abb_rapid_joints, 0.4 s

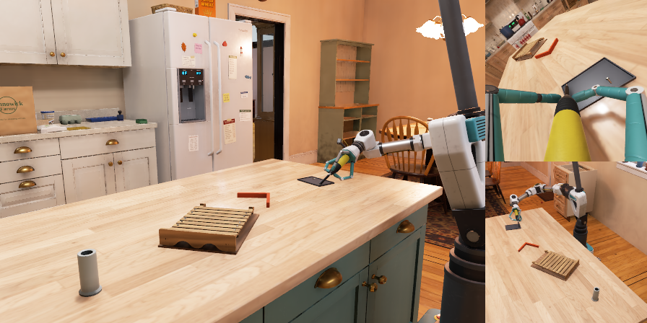R joints 77 67 -77 86 -37 58 -112, 646 -190 39, 17 85 -49, 32 -52 -79, 20, tips 0 -15 166, 15 9 166, -14 8 166. Torso joints 168. Base. Camera -245 1261 446, 69 -70 -20, -71 -70 -1
MoveAbsJ [76.8,67.5,-76.8,86.1,-36.9,57.8,-111.9], vmax, fine, tool0;
g_MoveTo 20.0;
Set_thumb [0.0,-15.4,166.0];
Set_index [15.3,9.3,166.0];
Set_middle [-13.7,8.1,166.1];
Set_torso [167.8];
Set_base [0.0,0.0,0.0];

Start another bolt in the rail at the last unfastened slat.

MoveAbsJ [77.4,67.1,-77.1,86.1,-37.8,57.9,-110.2], vmax, fine, tool0;
g_MoveTo 4.8;
Set_thumb [0.0,-4.3,159.8];
Set_index [-15.3,-1.9,141.1];
Set_middle [15.3,0.3,146.1];
Set_base [0.1,0.0,0.0];
